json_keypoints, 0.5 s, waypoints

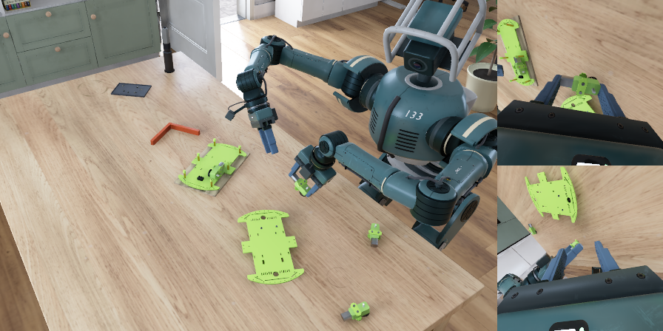R 429 -173 179, 0 57 -82, -27 -79 -55, 54. L 390 -70 103, 9 -44 -90, -17 88 -45, 68. Base. Camera 1114 763 1017, -43 -66 -61, -84 54 0
{"right": {"points": [429.0, -241.1, 277.4, 438.5, -143.8, 198.7, 418.7, -202.5, 158.4]}, "left": {"points": [378.7, -18.0, 210.6, 382.2, -31.6, 83.6, 397.6, -108.8, 122.8]}, "base": [0.0, 0.0, 0.000]}

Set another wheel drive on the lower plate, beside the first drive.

{"right": {"points": [440.7, -238.0, 265.4, 440.6, -127.8, 205.3, 439.0, -180.8, 153.7]}, "left": {"points": [406.4, -9.1, 214.2, 383.6, -58.9, 100.5, 442.8, -98.3, 132.7]}, "base": [0.0, 0.1, 0.000]}
